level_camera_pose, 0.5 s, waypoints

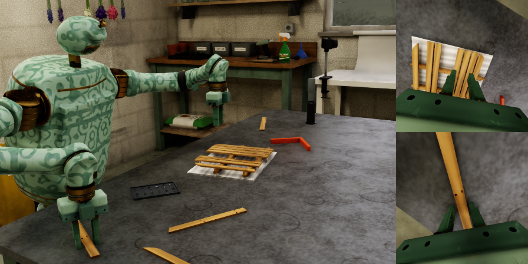R -297 542 989, 0 100 0, 88 0 47, 33. L 61 410 1627, 0 100 0, 41 0 91, 28. Base. Camera 1314, -1 26 96, 100 4 0
R426635497500600500588500547033 L515602657500600500541500591028 B500500500

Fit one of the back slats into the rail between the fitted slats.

R426635497500600500589500547018 L515603657
